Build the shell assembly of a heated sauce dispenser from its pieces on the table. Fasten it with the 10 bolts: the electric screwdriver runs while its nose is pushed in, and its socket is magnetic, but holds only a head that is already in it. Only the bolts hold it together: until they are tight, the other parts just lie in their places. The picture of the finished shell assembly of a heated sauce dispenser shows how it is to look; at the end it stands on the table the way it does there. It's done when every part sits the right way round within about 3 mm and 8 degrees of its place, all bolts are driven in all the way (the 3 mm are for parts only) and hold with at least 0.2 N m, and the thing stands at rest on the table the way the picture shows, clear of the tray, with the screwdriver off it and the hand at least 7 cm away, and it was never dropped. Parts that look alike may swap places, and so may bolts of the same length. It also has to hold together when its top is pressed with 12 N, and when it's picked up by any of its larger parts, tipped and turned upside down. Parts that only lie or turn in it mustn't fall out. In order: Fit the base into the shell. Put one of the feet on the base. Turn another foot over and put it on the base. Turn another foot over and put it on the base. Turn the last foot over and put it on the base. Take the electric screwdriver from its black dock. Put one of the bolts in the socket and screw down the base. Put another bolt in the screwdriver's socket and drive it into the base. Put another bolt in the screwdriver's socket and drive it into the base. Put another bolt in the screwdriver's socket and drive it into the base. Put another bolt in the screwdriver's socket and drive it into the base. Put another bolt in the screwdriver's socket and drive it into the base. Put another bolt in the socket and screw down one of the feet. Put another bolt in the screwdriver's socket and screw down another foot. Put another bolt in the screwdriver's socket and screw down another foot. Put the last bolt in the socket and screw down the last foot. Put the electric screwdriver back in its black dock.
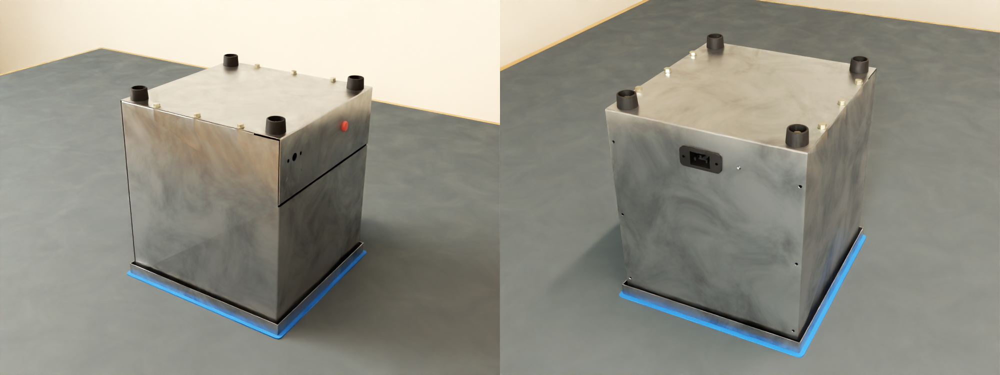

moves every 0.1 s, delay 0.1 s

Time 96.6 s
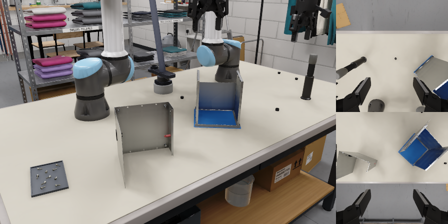C523 R531535487499600501581500559085 L633555552500600500419500441085

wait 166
R497501498
R490506494500501500500
R481511488500502500494
R471517484500503500500
R465520481500505500482
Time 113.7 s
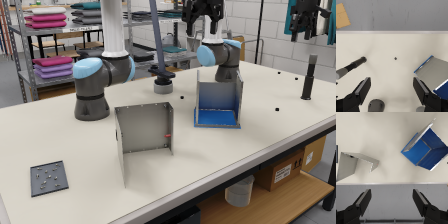C523 R525539484499600501582500557078 L633555552500600500419500441085

R463522480500506500500
R463522478499507500483
R463521478499507500500
R462521477500507501487
R461521477500507501500
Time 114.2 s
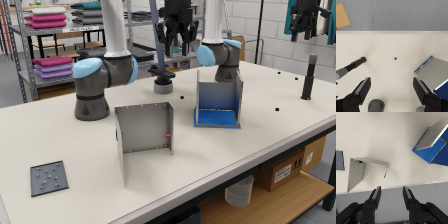C523 R505551473500600501588500547040 L633555552500600500419500441085

R462520477499508501500
R461520476499508500497
R461520476499507500500
R461520476499507501500
R462520477499507501500
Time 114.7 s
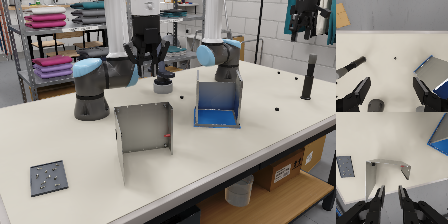C523 R484562460500600502594499535030 L633555552500600500419500441085

R462522478500506501500
R465523480500505501500
R471524482499503501500
R479523486499502501500
R489522493
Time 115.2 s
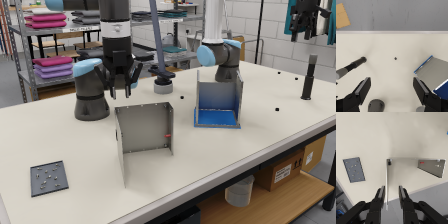C523 R465574450500600502597500526030 L633555552500600500419500441085

R496517499
R499510500499500500500
R500503500
hold
hold
hold
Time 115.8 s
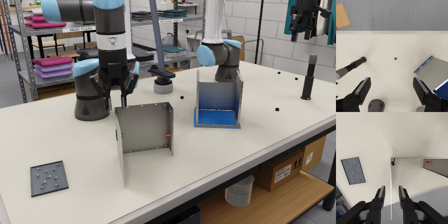C523 R463580449500600501597500525030 L633555552500600500419500441085

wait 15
R500505500
R499511499500501500497
R499516499
R500518500500500500497
R500518500500500500500
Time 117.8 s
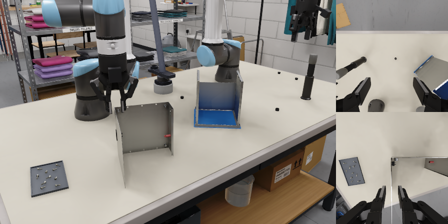C523 R463584448500600501597500524027 L633555552500600500419500441085

R499515501500500500497
R499512501
R500508500
R501505500
R501504500
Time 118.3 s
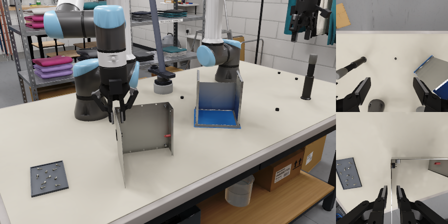C523 R463592449500600502597500524021 L633555552500600500419500441085

hold
hold
R500500500500500500480
hold
R499501500
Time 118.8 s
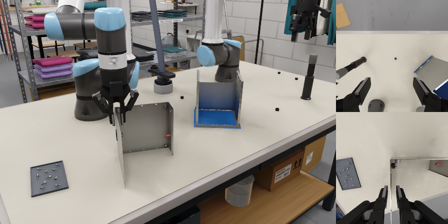C523 R463593449500600501597500524006 L633555552500600500419500441085

hold
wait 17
R500499500
R501491501
R504482502
R517482508500503500500
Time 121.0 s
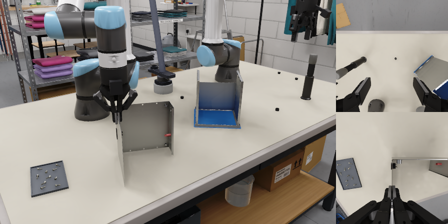C523 R463591449499600501597501525000 L633555552500600500419500441085

R532488516501506499500
R541493521501507499500
R543496522501507499500
R544498523501507499500
R546499523501507498500
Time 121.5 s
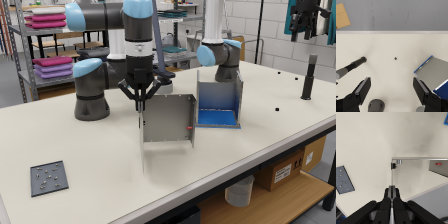C523 R482586458498600501599502513000 L632555552500600500419500441085

R545500522501508498500
R545501523501508498500
R543501522501507498500
R541500521501506498500
R538499520501506498500
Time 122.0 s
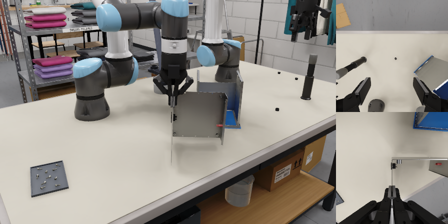C523 R506587470498600500600502498000 L632555552500600500419500441085

R533500517501505498500
R521504511501503498500
R510508506
hold
hold
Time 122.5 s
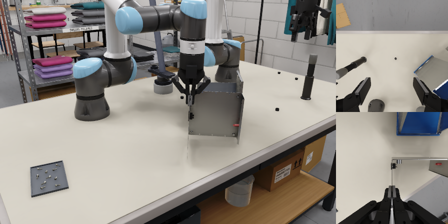C523 R518590477498600501600502491000 L633555552500600500419500441085

R500498499
hold
R500499500
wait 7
R500500500501500498500
R500501500
R500502501
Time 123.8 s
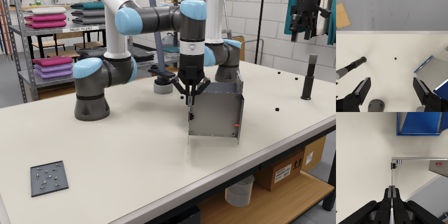C523 R518590477499600501600501492000 L632555552500600500419500441085

R500502501
R500502501501500499500
R500502501
R500501500
R501501500
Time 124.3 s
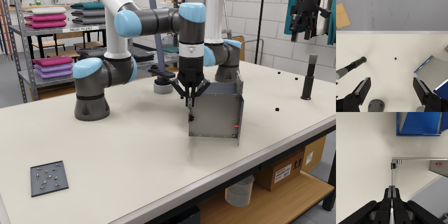C523 R518592477500600502600500492000 L633555552500600500419500441085

R501501500
hold
R500501500
R500502500
R500498500
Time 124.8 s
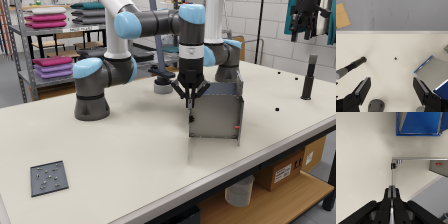C523 R518593477500600502600500492000 L633555552500600500419500441085

hold
hold
hold
hold
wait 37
L499501498500501500500
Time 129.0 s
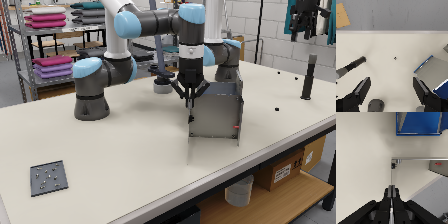C523 R518593477500600502600500492000 L633555552500600500419500441085

R500500500 L493506493498504499500
R500502500500500500520 L487511486496508497500
L484515480493511495500
L483517477492514494500
L483517478491515494500
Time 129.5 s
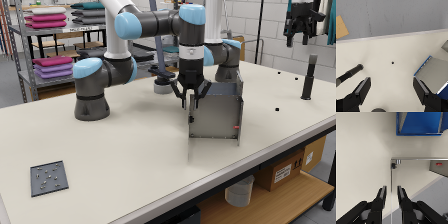C523 R518593477500600502600500492026 L627560545504600493412500452085

R500499500500501499504 L485515480491516494495
R500495500 L486514481491516494500
R499489499500500500500 L487513481490516494500
R499483499 L488513482490516494500
R500478500 L487514483491516494495
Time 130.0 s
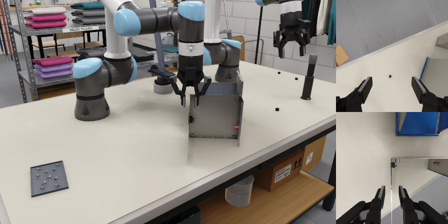C523 R518590477501600502600500491030 L619567535510596475402505480080

R500472500498497501500 L487513484491515494500
R498469501496494502505 L487512484490516494497
R497470501493491503500 L487512484490516494500
R495474502491488504500 L488512485491516494497
R495477504490486505500 L489511486491516495500
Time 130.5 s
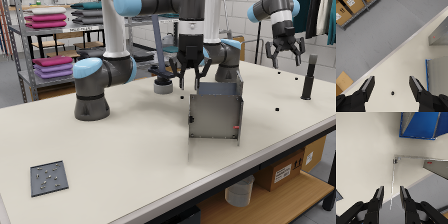C523 R517575477498600494600502502035 L612574526511589457401515507069

R494480505490486505503 L489511485491516495497
R491484507490486505500 L489510484491516494500
R489489509490486504504 L489510484491515494497
R488495511489486504500 L490509484491515494500
R488500510489486505505 L490510484491516495500
